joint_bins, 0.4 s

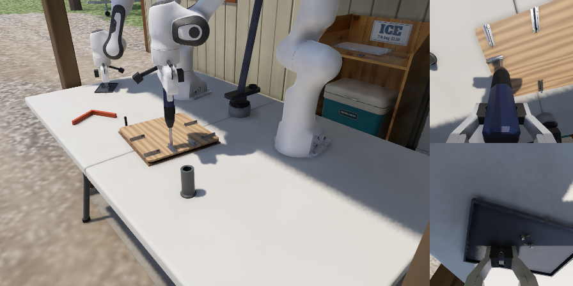R joints -80 28 17 140 -32 16 -195, 314 -750 19, 0 0 -100, 33 95 0, 6. L joints 16 -7 20 145 4 41 11, 424 94 217, 0 -1 -100, -38 -93 0, 33. Camera 945 966 587, -56 -67 -48, -77 64 0

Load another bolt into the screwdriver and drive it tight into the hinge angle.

118 128 132 131 117 127 133 12 128 128 128 128 128 128 128 0
